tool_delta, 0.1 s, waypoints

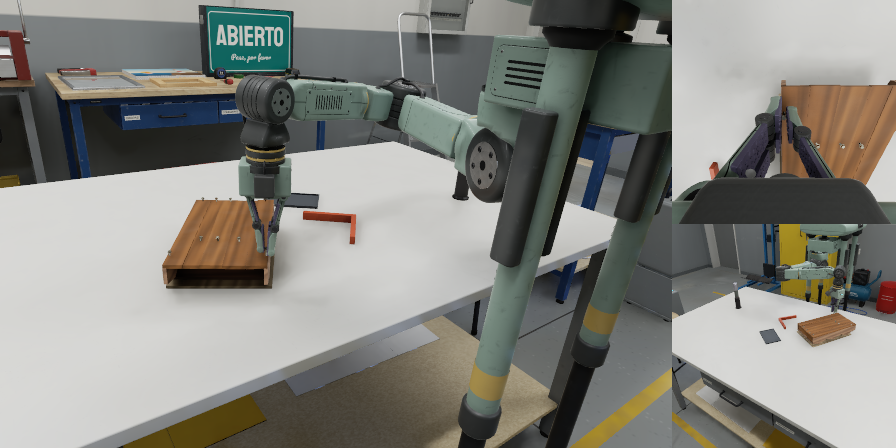R -103 365 739, 0 100 0, -100 0 -8, 5. Base. Camera 460, 2 40 92, 100 -5 0

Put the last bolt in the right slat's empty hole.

R501499502500500502502 B500500500
